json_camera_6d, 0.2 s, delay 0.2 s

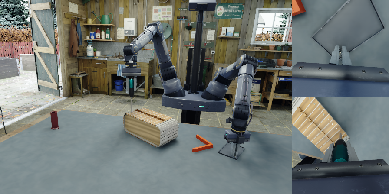R -86 -50 1212, 0 99 11, -99 2 -15, 31. L 453 288 1049, -3 96 28, 100 0 9, 6. Base. Camera 567, 3 -96 -28
{"right": {"position": [-0.086, -0.050, 1.212], "rotation": [0.149, 0.109, -0.983, -0.989, 0.020, -0.147], "gripper": 0.031}, "left": {"position": [0.453, 0.288, 1.049], "rotation": [-0.081, -0.278, 0.957, 0.996, 0.005, 0.085], "gripper": 0.006}, "base": [0.000, 0.000, 0.000]}

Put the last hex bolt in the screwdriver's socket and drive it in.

{"right": {"position": [-0.086, -0.048, 1.213], "rotation": [0.149, 0.109, -0.983, -0.989, 0.020, -0.147], "gripper": 0.000}, "left": {"position": [0.452, 0.287, 1.052], "rotation": [-0.082, -0.278, 0.957, 0.996, 0.004, 0.086], "gripper": 0.000}, "base": [0.000, 0.000, 0.000]}
